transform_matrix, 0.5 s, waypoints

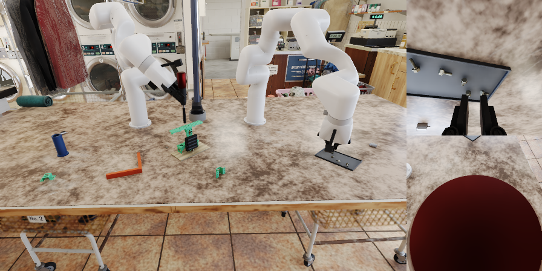R 373 -53 264, 10 70 -71, 99 -14 0, 29. L 464 556 63, -34 20 -92, -58 -82 4, 14. Camera 1271 55 525, -89 -2 -45, 0 100 -3
right matrix: 0.099 0.990 0.101 0.373 0.700 -0.141 0.700 -0.053 0.707 0.002 -0.707 0.264; gripper: 0.029
left matrix: 0.744 -0.577 -0.339 0.464 -0.543 -0.816 0.198 0.556 -0.390 0.037 -0.920 0.063; gripper: 0.014

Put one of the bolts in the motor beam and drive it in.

right matrix: 0.098 0.990 0.101 0.374 0.699 -0.141 0.702 -0.054 0.709 0.001 -0.705 0.264; gripper: 0.000
left matrix: 0.743 -0.572 -0.347 0.467 -0.518 -0.820 0.243 0.569 -0.423 -0.001 -0.906 0.043
